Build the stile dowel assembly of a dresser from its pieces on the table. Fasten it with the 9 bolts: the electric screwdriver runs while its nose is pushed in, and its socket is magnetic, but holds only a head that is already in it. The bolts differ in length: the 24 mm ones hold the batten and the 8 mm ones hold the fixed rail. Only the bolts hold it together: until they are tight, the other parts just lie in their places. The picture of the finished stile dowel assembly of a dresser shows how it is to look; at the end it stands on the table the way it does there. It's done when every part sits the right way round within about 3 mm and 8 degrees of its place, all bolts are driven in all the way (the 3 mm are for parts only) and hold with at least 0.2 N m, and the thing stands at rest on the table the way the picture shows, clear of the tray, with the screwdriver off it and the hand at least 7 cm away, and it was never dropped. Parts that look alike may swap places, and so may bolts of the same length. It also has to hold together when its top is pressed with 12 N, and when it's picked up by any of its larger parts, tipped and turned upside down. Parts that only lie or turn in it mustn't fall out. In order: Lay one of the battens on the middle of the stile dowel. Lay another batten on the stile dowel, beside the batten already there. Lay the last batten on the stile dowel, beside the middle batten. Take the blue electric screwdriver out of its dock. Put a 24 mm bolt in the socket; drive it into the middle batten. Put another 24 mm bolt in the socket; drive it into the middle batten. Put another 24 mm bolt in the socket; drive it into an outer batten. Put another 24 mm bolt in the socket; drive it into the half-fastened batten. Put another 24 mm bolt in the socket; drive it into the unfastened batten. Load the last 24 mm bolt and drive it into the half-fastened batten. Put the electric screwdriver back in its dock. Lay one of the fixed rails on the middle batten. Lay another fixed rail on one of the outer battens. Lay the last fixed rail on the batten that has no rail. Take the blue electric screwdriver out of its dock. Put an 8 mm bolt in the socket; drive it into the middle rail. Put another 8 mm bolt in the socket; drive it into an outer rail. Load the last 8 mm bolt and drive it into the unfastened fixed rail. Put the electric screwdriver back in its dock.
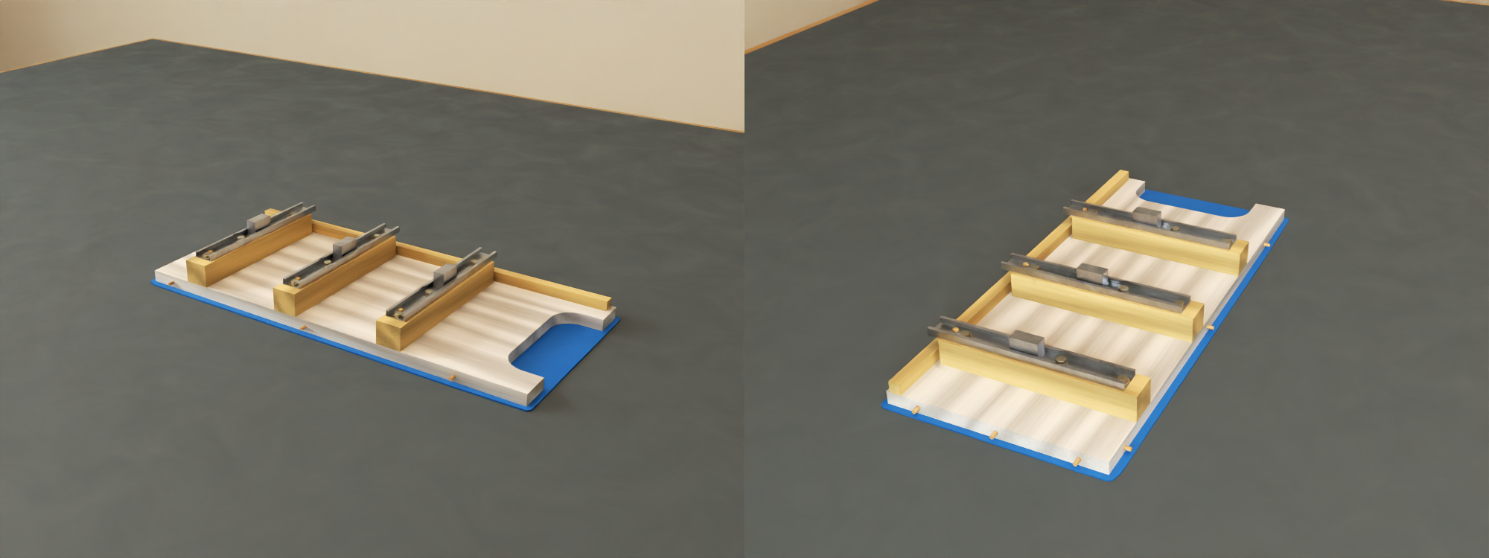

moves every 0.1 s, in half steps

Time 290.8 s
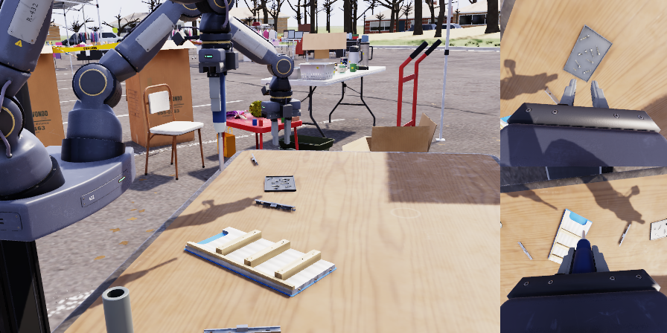C516 R478543515499600500523501597031e414460477 L518585606499600500592501538027e456481594

R497496500 L493510498502426499500
L493510498500424500500
L494510499500426500500
L494510499500426500500
L493510498500426500500
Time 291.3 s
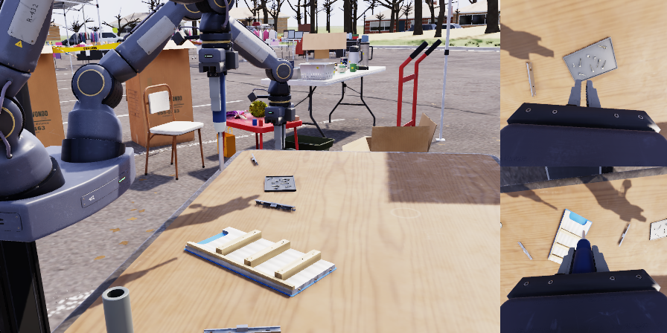C516 R478543515499600500523501597031e414460478 L517589606499600500543500590009e458481589

L493510498500424500500
L492512499500426500500
L492512499502426499500
L493510498502426499500e513508471
L493510498500426500500
